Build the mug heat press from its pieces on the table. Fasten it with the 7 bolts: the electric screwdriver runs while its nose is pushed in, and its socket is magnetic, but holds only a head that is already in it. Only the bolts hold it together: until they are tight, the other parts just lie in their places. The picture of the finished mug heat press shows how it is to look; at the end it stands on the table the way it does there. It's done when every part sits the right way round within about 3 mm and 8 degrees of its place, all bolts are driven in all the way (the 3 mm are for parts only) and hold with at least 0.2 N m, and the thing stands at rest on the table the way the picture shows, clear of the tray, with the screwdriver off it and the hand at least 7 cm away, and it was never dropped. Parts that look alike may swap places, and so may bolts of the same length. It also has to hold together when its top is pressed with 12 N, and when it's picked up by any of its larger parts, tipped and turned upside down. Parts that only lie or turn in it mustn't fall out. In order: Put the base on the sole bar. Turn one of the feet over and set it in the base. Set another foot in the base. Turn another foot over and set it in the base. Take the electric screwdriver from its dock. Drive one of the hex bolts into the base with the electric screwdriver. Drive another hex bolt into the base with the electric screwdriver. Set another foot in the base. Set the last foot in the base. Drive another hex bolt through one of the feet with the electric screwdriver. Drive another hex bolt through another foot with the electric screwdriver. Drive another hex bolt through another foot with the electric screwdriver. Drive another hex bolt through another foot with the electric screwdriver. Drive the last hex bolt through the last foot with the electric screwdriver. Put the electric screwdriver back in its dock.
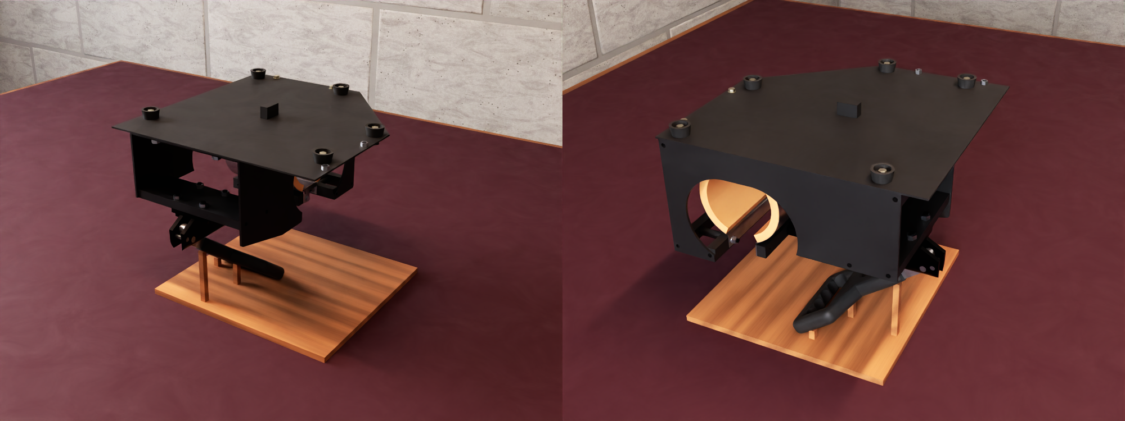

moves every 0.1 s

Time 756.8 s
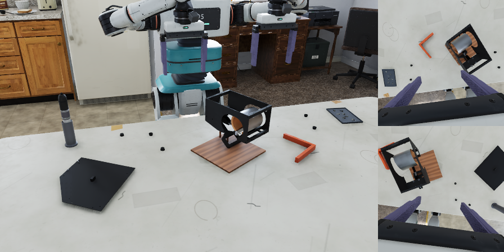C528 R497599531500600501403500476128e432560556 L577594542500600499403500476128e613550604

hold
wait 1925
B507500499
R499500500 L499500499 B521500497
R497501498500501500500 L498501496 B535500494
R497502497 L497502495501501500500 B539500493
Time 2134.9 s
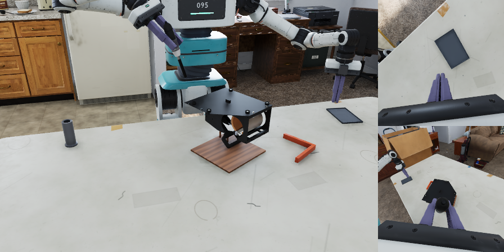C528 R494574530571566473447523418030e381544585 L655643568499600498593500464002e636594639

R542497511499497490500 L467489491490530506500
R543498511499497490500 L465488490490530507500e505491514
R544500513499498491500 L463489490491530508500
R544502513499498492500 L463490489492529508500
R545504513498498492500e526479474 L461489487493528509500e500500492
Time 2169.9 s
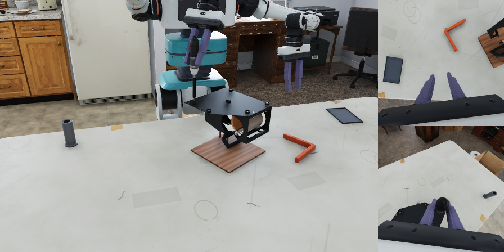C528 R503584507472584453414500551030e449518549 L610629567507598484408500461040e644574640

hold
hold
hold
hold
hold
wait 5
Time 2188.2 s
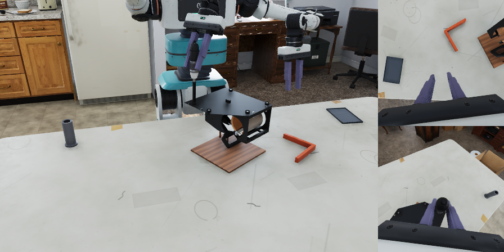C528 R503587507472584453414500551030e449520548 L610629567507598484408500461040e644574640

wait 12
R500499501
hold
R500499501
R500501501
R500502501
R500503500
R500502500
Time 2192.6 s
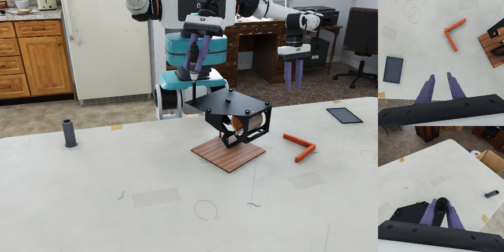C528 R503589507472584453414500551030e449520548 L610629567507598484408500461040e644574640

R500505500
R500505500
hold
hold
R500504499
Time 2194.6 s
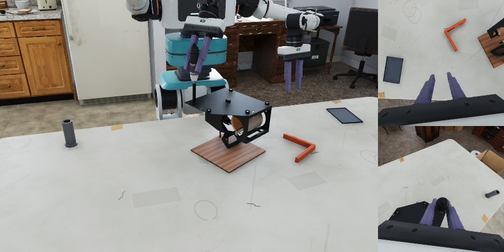C528 R503590507472584453414500551030e449521547 L610629567507598484408500461040e644574640

hold
R499505500
hold
R499505499
hold
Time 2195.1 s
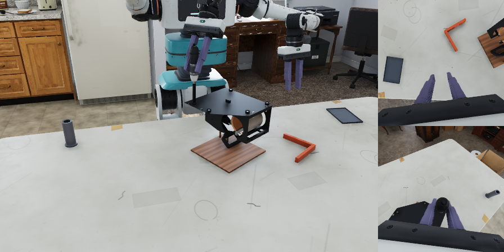C528 R503590507472584453414500551030e449521547 L610629567507598484408500461040e644574640

hold
hold
hold
R500505500
hold
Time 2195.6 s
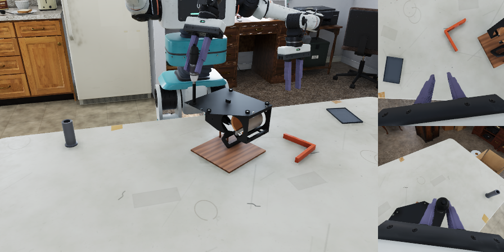C528 R503590507472584453414500551030e449521547 L610629567507598484408500461040e644574640

hold
hold
hold
hold
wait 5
R499503500
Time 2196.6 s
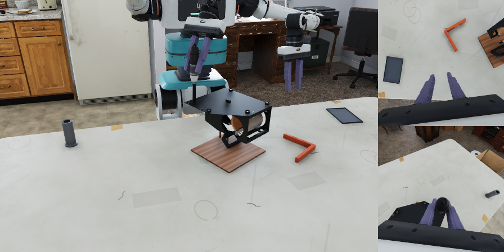C528 R503590507472584453414500551030e449521547 L610629567507598484408500461040e644574640

R500501500
R500499499
R500498499
R500496500
R501494500
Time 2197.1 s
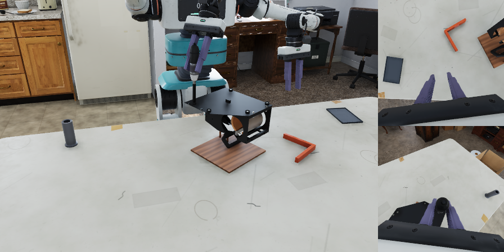C528 R503589507472584453414500551030e449521547 L610629567507598484408500461040e644574640

R501491500
R501490501
R500493501
R499494500
R499494500
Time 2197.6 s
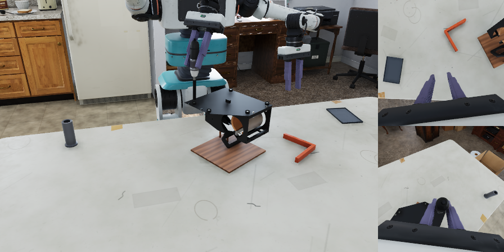C528 R503585507472584454414500551030e449519548 L610629567507598484408500461040e644574640

R499494500
R500495500
hold
hold
hold
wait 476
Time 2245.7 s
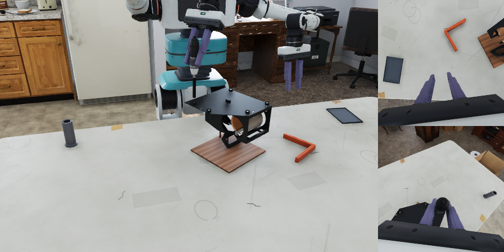C528 R503584507472584453414500551030e449519548 L610629567507598484408500461040e644574640

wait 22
R499496500
R498491501e499493504
R491487502500499500500
R479486502500497500500
R466488502500494500500
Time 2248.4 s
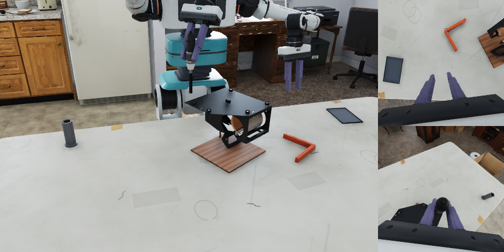C528 R499579508473584453413500550030e443516550 L610629567507598484408500461040e644574640

R457492502500492500500
R452496503501488501500
R450500504501484501500e434513523
R449503505500480500500
R450505506501475500500
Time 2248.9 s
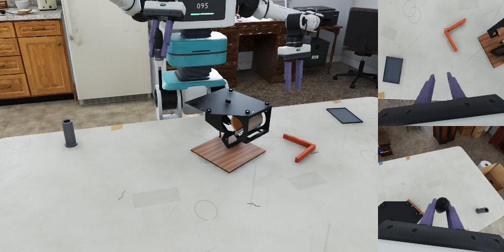C528 R475578509485584448404500528030e408523561 L610629567507598484408500461040e644574640

R451507506501471501500
R453507505500468501500
R454507504500467501500
R455509505500467501500
R456510505500467501500
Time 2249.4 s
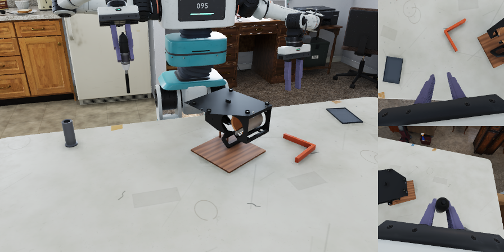C528 R447582512520584450407500464030e378551591 L610629567507598484408500461040e644574640

R455510506500467501500
R454510507500468501500
R450511509500469501500
R446514510500471501500e499511509
R446516510499475501500 Le501497501
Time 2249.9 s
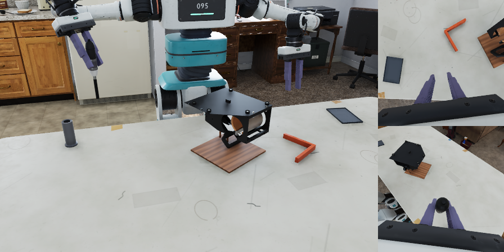C528 R420589516546584470444501417030e375562605 L610629567507598484408500461040e644575640

R448518510499479501500e500502500
R450520509500484502500
R454523507500488502500
R462523506500491502500
R472524505500494502500
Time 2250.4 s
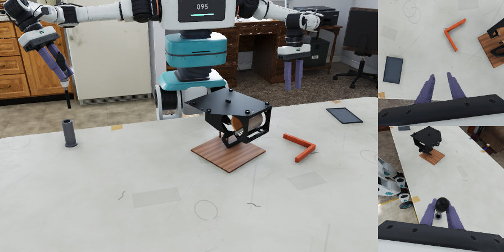C528 R394600521553583483469500405030e375562604 L610629567507598484408500461040e645574640

R485520503
R496516501
R500508500
R501502500
R500500500500499500500
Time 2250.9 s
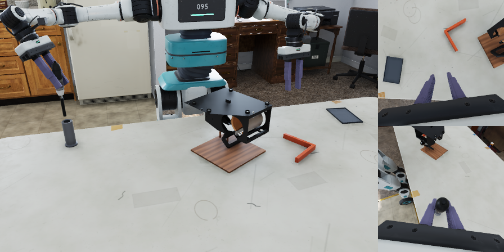C528 R390607521552584484471499404030e375562605 L610629567507598484408501461040e644574640

hold
hold
hold
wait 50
R501500500
R503505499
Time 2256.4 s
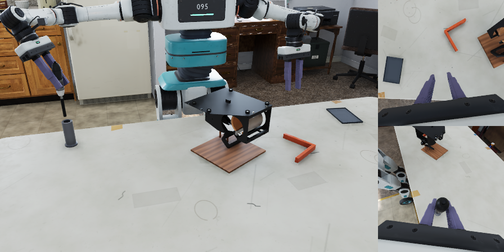C528 R390608521552584484472499404030e375562604 L610629567507598484408501461040e644574640

R504511499
R503515499
R501518499
R500523500
R500525501
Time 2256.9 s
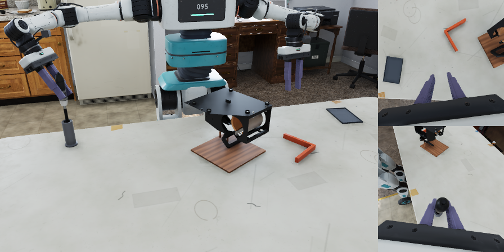C528 R391619521552584484472499404030e375562605 L610629567507598484408501461040e644574640

R501524501
R501522500
R500522500
R499522500
R499519500
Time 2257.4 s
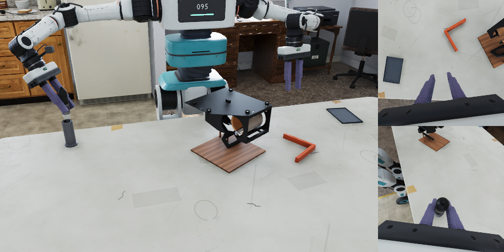C528 R392632521552584484472499404030e375562604 L610629567507598484408501461040e644574640

R500514499
R501509499
R501506500
R502504500
hold
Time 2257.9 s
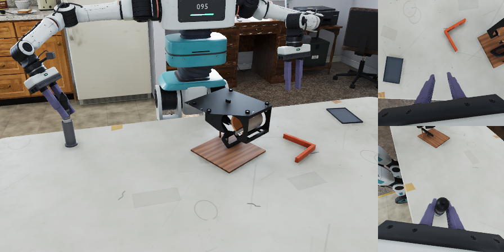C528 R391636521551584484472499404030e375561602 L610629567507598484408501461040e644574640

hold
R503500499
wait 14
R503501499500500499532
hold
hold
hold
hold
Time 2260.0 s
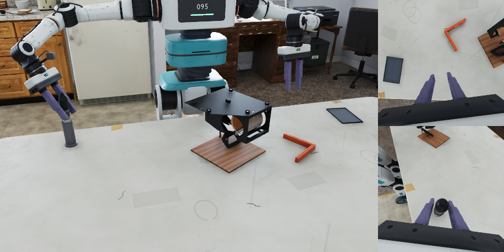C528 R392636520552584484472500404055e375561602 L610629567507598484408500461040e645574640

hold
R498497501
R496493502
R492488502
R488483503
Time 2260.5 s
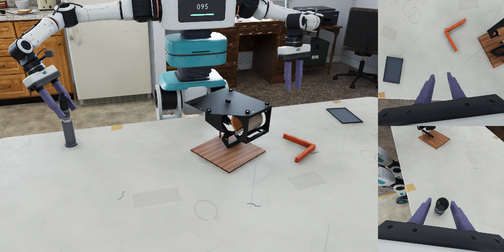C528 R390633521552584484472499404062e375561603 L610629567507598484408500461040e644574640

R486478504
R486475505
R487472505
R491468504
R496467503
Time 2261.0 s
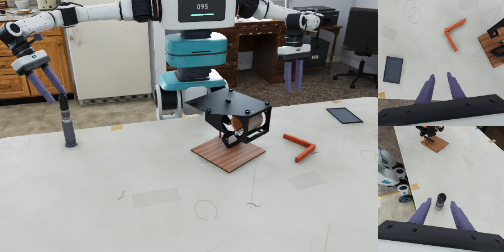C528 R383618523552584484472499404062e375562605 L610629567507598484408500461040e644574640

R499471502
R500478500
R499486499
R498493500
R499498500
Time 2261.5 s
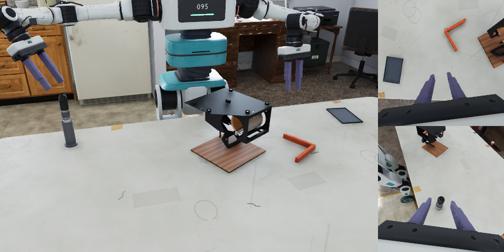C528 R382608524552584484472499404062e375561604 L610629567507598484408500461040e644574640

hold
hold
hold
hold
hold
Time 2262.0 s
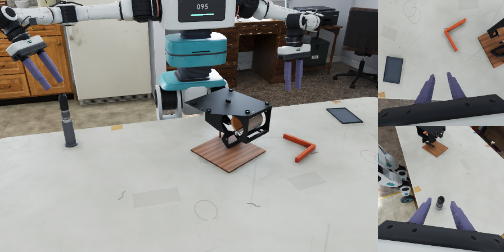C528 R382608524552584484472499404062e375561604 L610629567507598484408500461040e644574640

hold
hold
hold
hold
hold
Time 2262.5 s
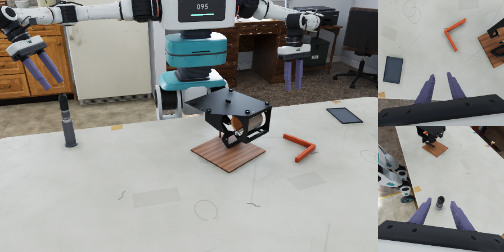C528 R382608524552584484472499404062e375561604 L610629567507598484408500461040e644574640

done
